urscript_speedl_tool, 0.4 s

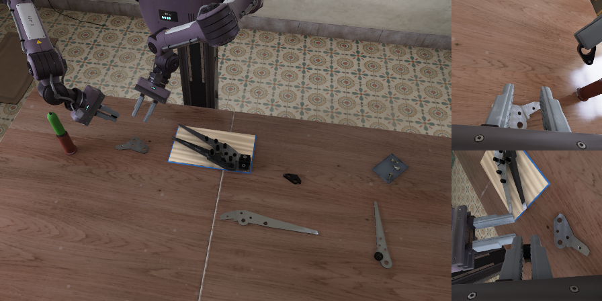R -352 943 805, 62 76 20, -54 60 -59, 9. L -281 998 854, -45 61 -65, -89 -34 30, 31. Base. Camera 1170, 1 81 58, 100 -1 0

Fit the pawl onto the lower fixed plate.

speedl(in_tool([0.021, 0.040, 0.181, 0.14, 0.09, -0.21]), a=5) # right
rq_move(254) # right
speedl(in_tool([0.000, 0.000, 0.000, 0.00, 0.00, 0.00]), a=5) # left
rq_move(183) # left
set_base([0.000, 0.000, 0.000])
